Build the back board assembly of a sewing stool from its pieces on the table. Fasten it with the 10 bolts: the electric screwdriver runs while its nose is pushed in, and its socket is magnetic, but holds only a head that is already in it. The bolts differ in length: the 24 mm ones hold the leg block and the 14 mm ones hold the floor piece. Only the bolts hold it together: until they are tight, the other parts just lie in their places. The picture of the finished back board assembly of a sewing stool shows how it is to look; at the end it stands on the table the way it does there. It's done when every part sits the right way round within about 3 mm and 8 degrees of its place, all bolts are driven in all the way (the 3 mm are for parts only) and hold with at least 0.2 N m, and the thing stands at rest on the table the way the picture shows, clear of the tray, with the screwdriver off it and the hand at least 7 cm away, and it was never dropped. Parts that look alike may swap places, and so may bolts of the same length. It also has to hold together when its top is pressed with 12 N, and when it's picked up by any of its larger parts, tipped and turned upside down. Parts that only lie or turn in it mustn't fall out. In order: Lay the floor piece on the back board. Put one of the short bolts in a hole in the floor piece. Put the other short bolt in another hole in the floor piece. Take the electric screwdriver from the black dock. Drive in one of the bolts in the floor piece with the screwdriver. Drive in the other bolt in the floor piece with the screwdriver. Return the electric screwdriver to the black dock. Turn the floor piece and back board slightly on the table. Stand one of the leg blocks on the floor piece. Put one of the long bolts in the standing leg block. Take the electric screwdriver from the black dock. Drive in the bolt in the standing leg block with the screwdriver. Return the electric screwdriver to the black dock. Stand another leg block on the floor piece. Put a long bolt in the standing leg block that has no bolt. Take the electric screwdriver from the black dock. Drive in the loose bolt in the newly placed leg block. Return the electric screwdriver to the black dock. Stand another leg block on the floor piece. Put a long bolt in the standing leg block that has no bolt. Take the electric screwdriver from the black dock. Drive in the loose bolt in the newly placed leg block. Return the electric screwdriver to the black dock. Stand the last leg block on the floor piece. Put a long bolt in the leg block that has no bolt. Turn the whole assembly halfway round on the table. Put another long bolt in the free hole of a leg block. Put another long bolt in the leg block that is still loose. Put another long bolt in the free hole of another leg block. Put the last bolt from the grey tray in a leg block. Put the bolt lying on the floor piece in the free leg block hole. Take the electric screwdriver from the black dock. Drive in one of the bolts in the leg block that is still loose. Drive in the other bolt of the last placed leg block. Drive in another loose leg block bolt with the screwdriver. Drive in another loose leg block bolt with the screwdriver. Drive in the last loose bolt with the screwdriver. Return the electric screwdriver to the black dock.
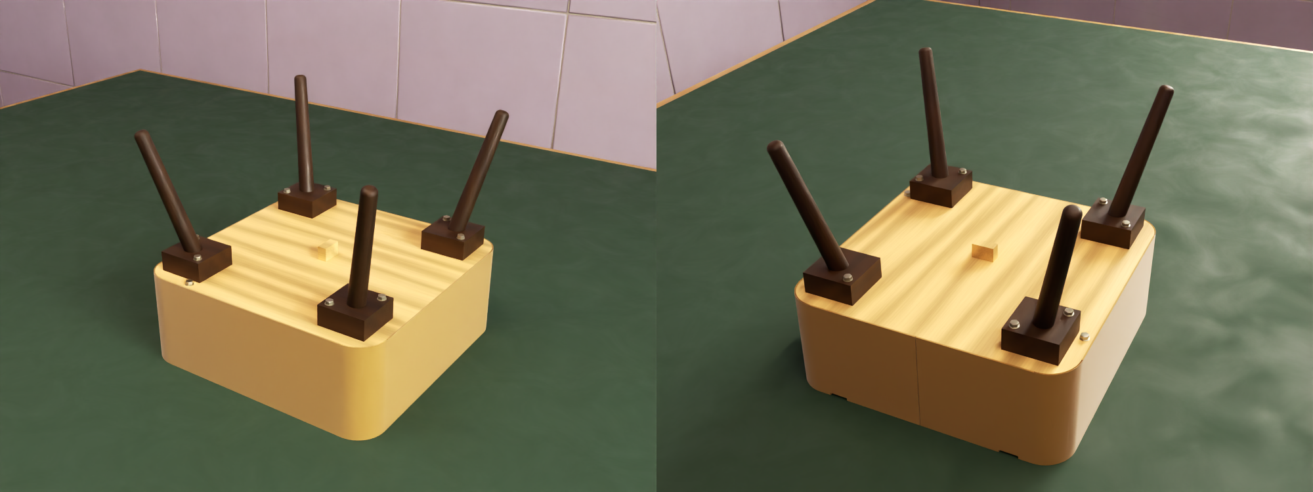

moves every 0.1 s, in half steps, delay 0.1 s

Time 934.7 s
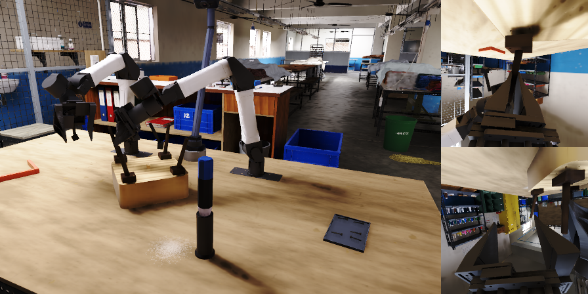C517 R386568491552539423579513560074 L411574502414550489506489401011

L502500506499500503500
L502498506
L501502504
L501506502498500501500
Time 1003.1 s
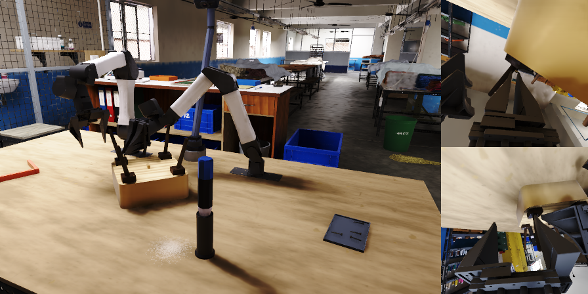C517 R390579509541578452579496562074 L416584504455516412589519458010

hold
hold
hold
hold
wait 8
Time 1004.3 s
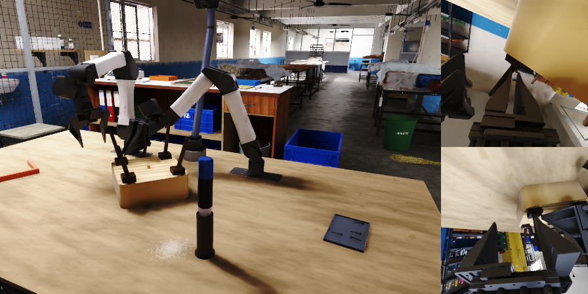C517 R390579509541578452579496562074 L416584504455516412589519458010

hold
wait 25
L508518497499498496500
hold
hold
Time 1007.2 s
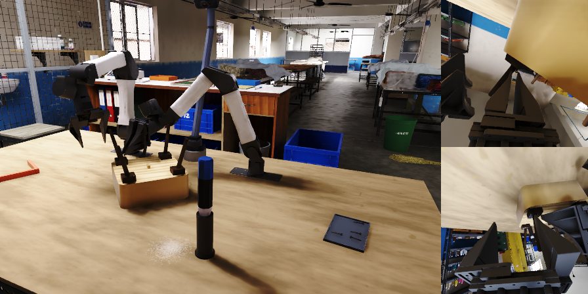C517 R390579509541578452579496562074 L416584504455516412589520459010

L507518495
hold
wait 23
R491500499503506501500 L504504501499498498500
R482494498503512503500 L502486506499500503500
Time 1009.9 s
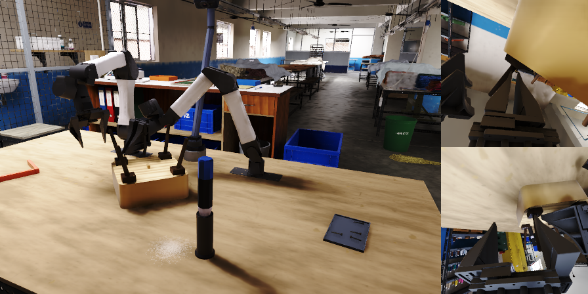C517 R390579509541578452579496562074 L416584504455516412589520458010

R472486493503520503500 L503476509
R457476487504526505500 L503472514499500504505
R446468485504534505500 L505460521
R442464487504540505500 L505446526503500508503
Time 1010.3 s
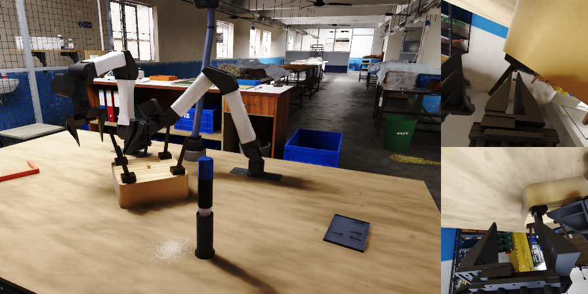C517 R386577508535579450585496553074 L417584506455516412589518458015

R443464488504544505500 L511434536
R444466490503544503500 L514430546506498506506
R442464493503544503500 L517436547511500502500
R443462495501544502500 L515442535518502502500
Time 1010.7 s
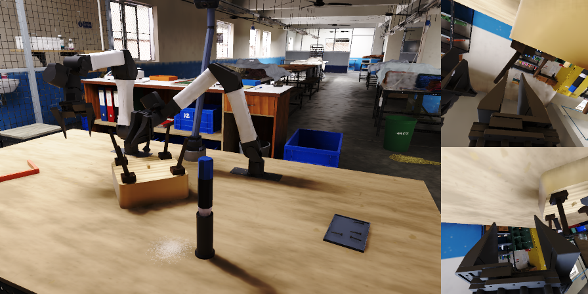C517 R376570506519581444595498530074 L419577512455518413589520458024

R446462496501542502500 L513456506526500501500
R453468498501538502500 L508474476536498500500
R461476499501532502500 L506490462542494498500
R473482501500524500500 L509500454542492498500
